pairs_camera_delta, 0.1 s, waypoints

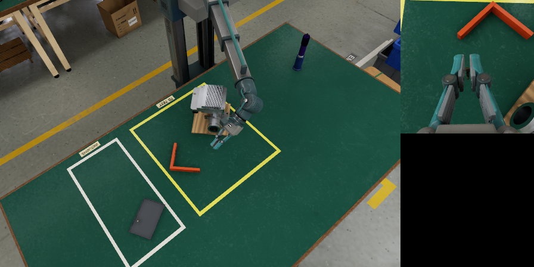R 65 47 1251, -61 72 33, -62 -69 37, 7. Base. Camera 1185, -5 -55 -84

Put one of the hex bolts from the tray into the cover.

position x=+11 y=-52 z=+5 rotation rx=-7.3 ry=-7.1 rz=+11.6 grip=-7 | base forward=+0 left=+0 turn_left=+0.0
